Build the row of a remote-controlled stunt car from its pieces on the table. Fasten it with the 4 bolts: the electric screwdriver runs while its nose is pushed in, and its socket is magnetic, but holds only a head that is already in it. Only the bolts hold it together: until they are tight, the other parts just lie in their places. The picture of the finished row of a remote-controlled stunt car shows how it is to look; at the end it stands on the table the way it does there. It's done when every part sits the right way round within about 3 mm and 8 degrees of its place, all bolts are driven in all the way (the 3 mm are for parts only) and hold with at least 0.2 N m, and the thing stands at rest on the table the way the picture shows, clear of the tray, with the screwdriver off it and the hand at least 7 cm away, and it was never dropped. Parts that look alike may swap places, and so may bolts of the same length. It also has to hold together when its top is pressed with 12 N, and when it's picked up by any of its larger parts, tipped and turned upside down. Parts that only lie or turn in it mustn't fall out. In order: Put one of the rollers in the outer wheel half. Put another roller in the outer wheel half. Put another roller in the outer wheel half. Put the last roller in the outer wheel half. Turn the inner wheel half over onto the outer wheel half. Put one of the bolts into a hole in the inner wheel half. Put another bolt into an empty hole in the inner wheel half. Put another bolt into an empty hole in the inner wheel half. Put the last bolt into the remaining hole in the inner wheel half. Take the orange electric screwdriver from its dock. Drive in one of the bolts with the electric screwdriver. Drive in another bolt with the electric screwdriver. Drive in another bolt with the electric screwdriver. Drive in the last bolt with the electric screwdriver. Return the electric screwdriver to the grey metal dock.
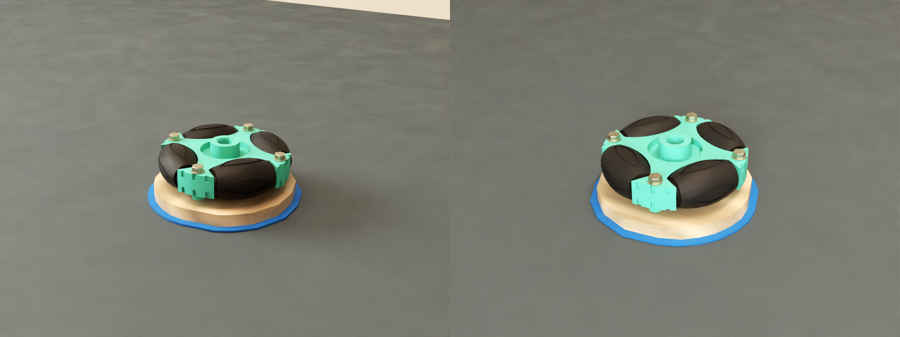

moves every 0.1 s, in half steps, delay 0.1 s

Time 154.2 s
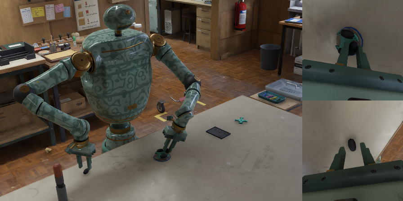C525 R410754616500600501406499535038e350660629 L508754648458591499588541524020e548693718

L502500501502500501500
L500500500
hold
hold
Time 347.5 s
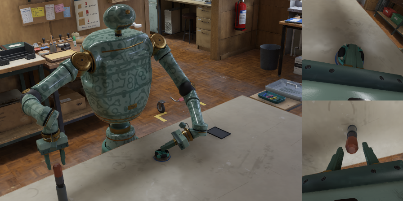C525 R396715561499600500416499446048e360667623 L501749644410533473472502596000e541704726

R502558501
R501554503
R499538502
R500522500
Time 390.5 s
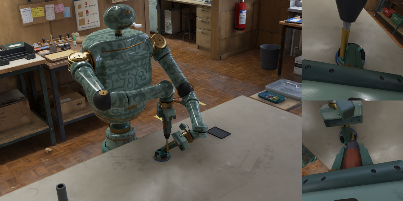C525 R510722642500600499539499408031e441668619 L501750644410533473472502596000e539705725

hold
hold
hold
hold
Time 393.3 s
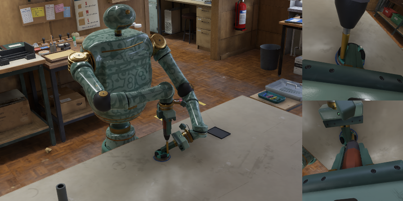C525 R510724642500600499539499408031e440669620 L501750644410533473472502596000e539705725

hold
R500508500
hold
R499508502
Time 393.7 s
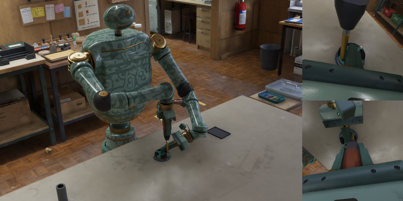C525 R510724642500600499539499408031e440669620 L501750644410533473472502596000e539705725

R497508501
hold
R500508500
R500510500
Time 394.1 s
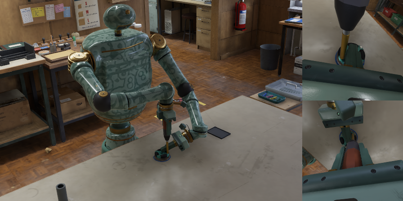C525 R510724642500600499539499408031e440670620 L501750644410533473472502596000e539705725

hold
hold
hold
hold
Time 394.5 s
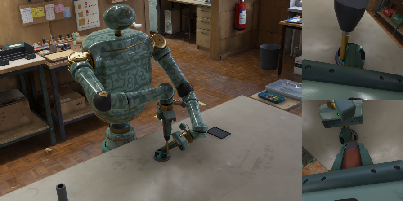C525 R510725642500600499539499408031e440670620 L501750644410533473472502596000e539705725

hold
R497508501
R497510501
hold
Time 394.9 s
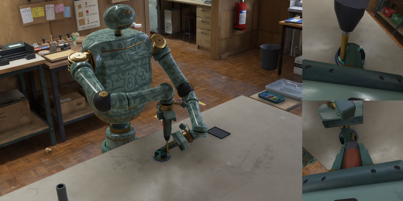C525 R510725642500600499539499408031e440670620 L501750644410533473472502596000e539705725

hold
hold
hold
hold
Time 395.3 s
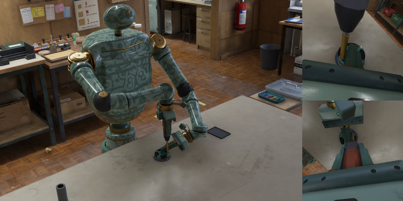C525 R510725642500600499539499408031e440670620 L501750644410533473472502596000e539705725

hold
hold
R500510500
hold
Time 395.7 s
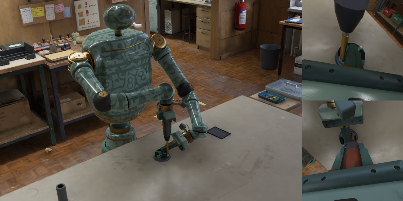C525 R510725642500600499539499408031e440670620 L501750644410533473472502596000e539705725

hold
hold
hold
hold
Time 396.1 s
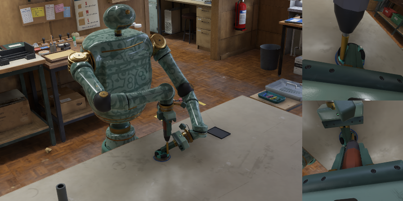C525 R510725642500600499539499408031e440670620 L501750644410533473472502596000e539705725

hold
hold
R497510501
hold
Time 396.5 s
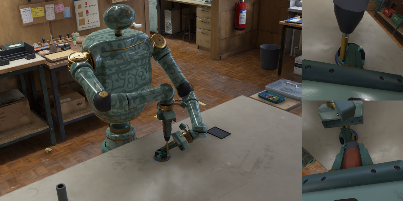C525 R510725642500600499539499408031e440670620 L501750644410533473472502596000e539705725

hold
hold
hold
hold
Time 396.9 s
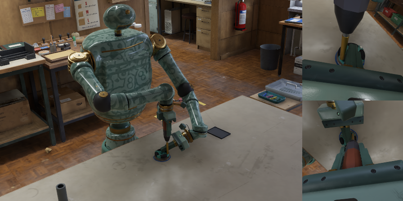C525 R510725642500600499539499408031e440670620 L501750644410533473472502596000e539705725

hold
hold
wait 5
Re499488497
hold
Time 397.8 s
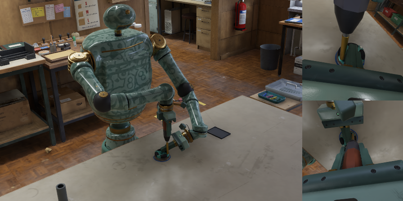C525 R510725642500600499539499408031e440670620 L501750644410533473472502596000e539705725

hold
hold
hold
hold
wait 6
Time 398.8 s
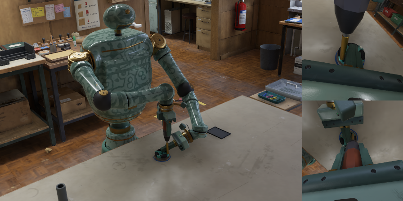C525 R510725642500600499539499408031e440668620 L501750644410533473472502596000e539705725

hold
hold
hold
hold
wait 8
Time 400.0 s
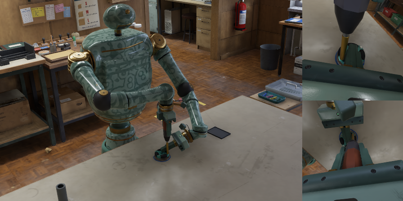C525 R510725642500600499539499408031e440668620 L501750644410533473472502596000e539705725

hold
hold
hold
hold
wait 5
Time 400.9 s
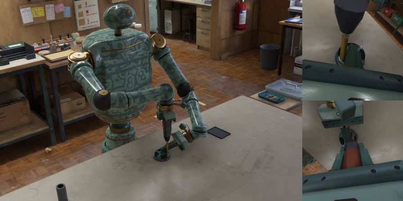C525 R510725642500600499539499408031e440668620 L501750644410533473472502596000e539705725

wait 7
R500508500
R500504500
R497496501
R497488501
R496474502
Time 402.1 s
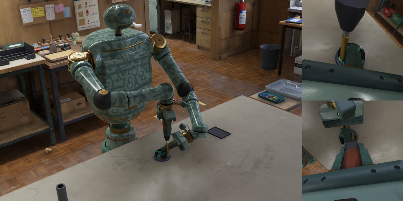C525 R510724642500600499539499408031e440668619 L501750644410533473472502596000e539705725

R494452501
R488442497
R480442487
R462454470 L499500502
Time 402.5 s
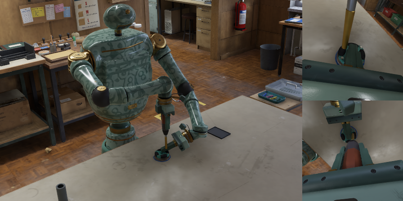C525 R508715641500600499539499408031e440663618 L501750644410533473472502596000e539705725

R444466458 L501496503
R429480448 L509488504
R418488443 L521476504500500500540
R414492438 L541468510500500500540
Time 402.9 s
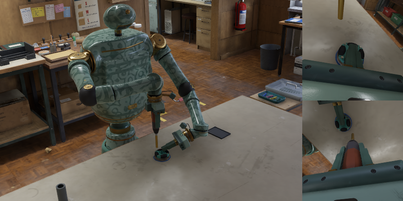C525 R495709631500600499539499408031e427658611 L503748645410533473472502596000e540705726

R412492437 L563466518500500500540
R412492437 L582464525500500500522
R414492438 L590466531
R412488437 L587470531
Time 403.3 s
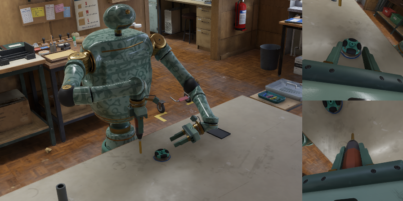C525 R473707615501600499539499408031e401655607 L521740650410534473471502596050e550699731

R411482439 L579474526499500502500e521482504
R413482440 L557482519e506494499
R413486440 L536488514
R413488440 L515494510e498502499
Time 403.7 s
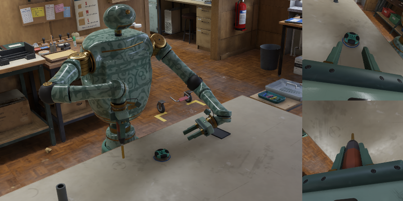C525 R456704603500600500539499408031e386652609 L534736654410533472471502596050e553697732

R413490443
R413490443
R418486443
R419486444 L500500500
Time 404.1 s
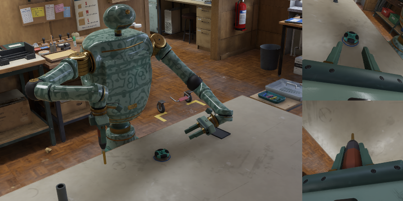C525 R437702590500600500539499408031e370650614 L535736655410533472471502596050e552697732

R421490443
R419492441
R417490440
R413490440
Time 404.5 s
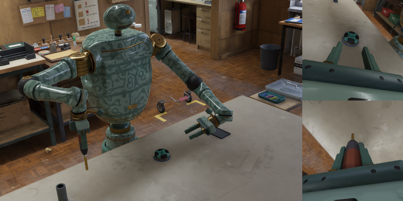C525 R419700577500600500539500408031e361648619 L535736655410533472471502596050e552697732

R411492443
R422496448
R437500454
R456510468
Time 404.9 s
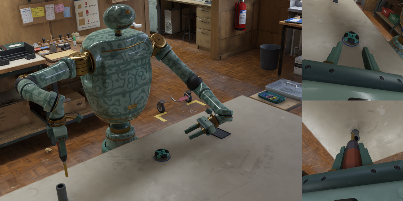C525 R401699565501600500539500408031e357647622 L535736655410533472471502596050e552697732

R471518483
R486518493
R496512499
R501504503
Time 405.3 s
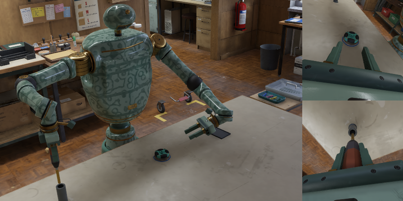C525 R395703561500600499539499408031e357648623 L535736655410533472471502596050e552697732

R501500503
hold
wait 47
R502500501
R502504501
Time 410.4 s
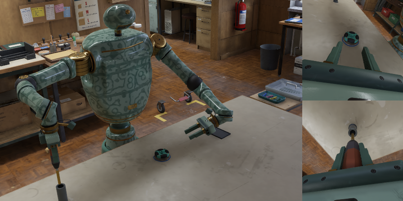C525 R396704561500600499539499408031e357648623 L535736655410533472471502596050e552697732

R502518501
R504534501
R504548501
R502554501
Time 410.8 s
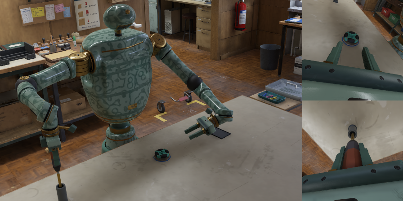C525 R396709561500600499539499408031e357650622 L535736655410533472471502596050e552697732

R499552502
R499548502
R499536502
R499522502
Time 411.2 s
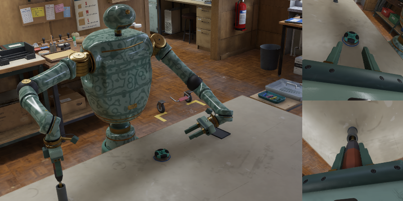C525 R396721561500600499539499408031e359653621 L535736655410533472471502596050e552697732

R499510502
R502502501
hold
hold
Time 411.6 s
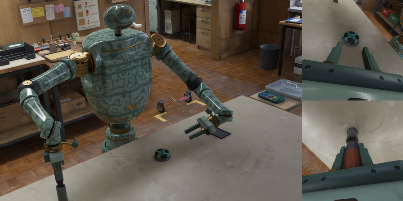C525 R397725561500600499539499408031e359654621 L535736655410533472471502596050e552697732

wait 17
R499498502
R499502502
R498504503501500498500
R498506503
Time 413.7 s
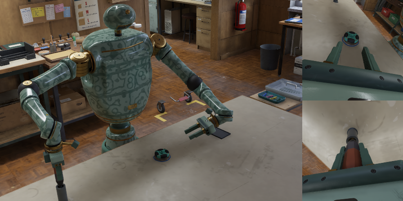C525 R396726561500600499539499408031e359654621 L535736655410533472471502596050e552697732

R498508503e500494500
R499508502
R499506502
R499506502
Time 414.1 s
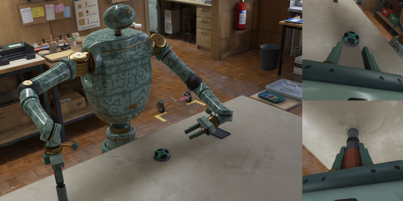C525 R396728562501600500539500408031e359654621 L535736655410533472471502596050e552697731

R499506502
R499504502
hold
hold
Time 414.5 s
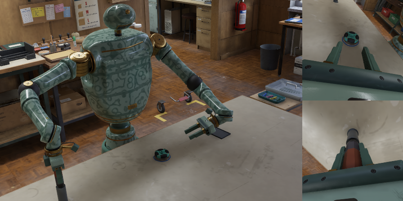C525 R396730561501600500539499408031e360654621 L535736655410533472471502596050e552697731

hold
hold
hold
R499502502500500500521
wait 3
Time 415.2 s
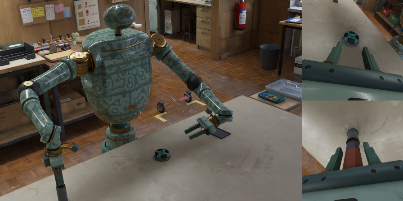C525 R396730562501600500539499408052e359654621 L535736655410533472471502596050e552697731

R500496500
R499488502
R499478502
R500464500
R500450500
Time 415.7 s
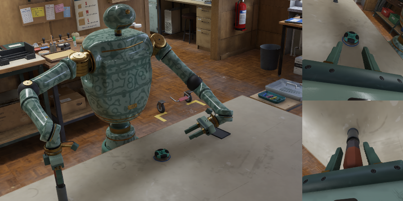C525 R396727562501600500539499408052e359653621 L535736655410533472471502596050e552697731

R499436502
R499430502
R499436502
R502450501
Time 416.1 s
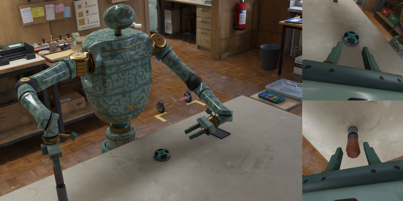C525 R396715562501600499539499408052e357650623 L535736655410533472471502596050e552697731

R502466501
R500480500
R500490500
hold
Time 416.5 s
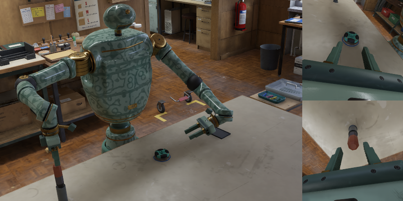C525 R396706562501600499539499408052e356649623 L535736655410533472471502596050e552697731

hold
R499500502
hold
hold
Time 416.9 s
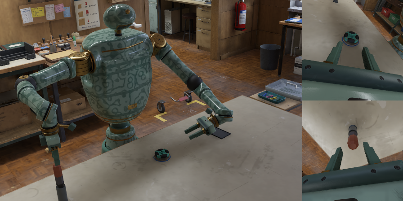C525 R396706562501600500539499408052e356649623 L535736655410533472471502596050e552697731

hold
hold
hold
hold
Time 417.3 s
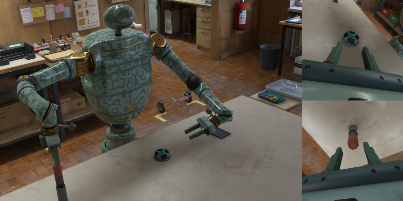C525 R396706562501600500539499408052e356649623 L535736655410533472471502596050e552697731

done
